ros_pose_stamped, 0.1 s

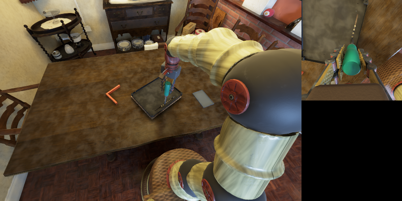R 496 -34 960, 2 -1 -100, -74 -67 -1, 34. Base. Camera 45 175 1527, 56 -13 -82, -22 -97 0
pose: {position: {x: 0.4963, y: -0.0336, z: 0.9601}, orientation: {x: 0.914, y: -0.406, z: 0.009, w: 0.001}}
gripper: {position: 0.0336}
base: {forward: 0.0000, left: 0.0000, turn_left: 0.000}

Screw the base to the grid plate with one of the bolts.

pose: {position: {x: 0.4961, y: -0.0335, z: 0.9596}, orientation: {x: 0.914, y: -0.406, z: 0.008, w: 0.001}}
gripper: {position: 0.0000}
base: {forward: 0.0000, left: -0.0002, turn_left: 0.000}
